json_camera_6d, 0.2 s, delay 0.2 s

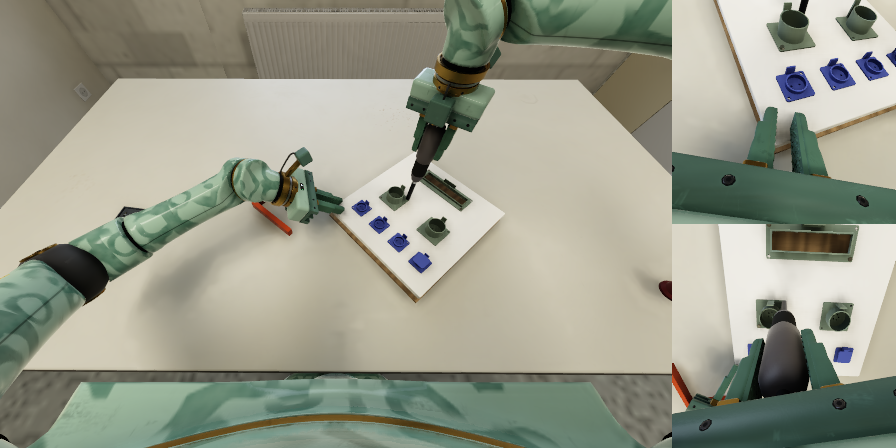R 174 -144 461, 0 52 85, 82 49 -30, 34. L 3 -44 569, 81 18 56, 17 84 -52, 15. Base. Head 0 58. Camera 507, 0 -53 -85
{"right": {"position": [0.174, -0.144, 0.461], "rotation": [0.572, -0.700, 0.427, 0.820, 0.486, -0.302], "gripper": 0.034}, "left": {"position": [0.003, -0.044, 0.569], "rotation": [0.567, -0.511, -0.646, 0.170, 0.840, -0.515], "gripper": 0.015}, "base": [0.000, 0.000, 0.000], "head": [0.000, 1.013]}

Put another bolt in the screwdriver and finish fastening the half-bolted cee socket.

{"right": {"position": [0.175, -0.142, 0.465], "rotation": [0.572, -0.697, 0.432, 0.820, 0.486, -0.302], "gripper": 0.000}, "left": {"position": [0.002, -0.040, 0.575], "rotation": [0.581, -0.509, -0.635, 0.169, 0.839, -0.518], "gripper": 0.015}, "base": [0.000, 0.000, 0.000], "head": [0.000, 1.013]}
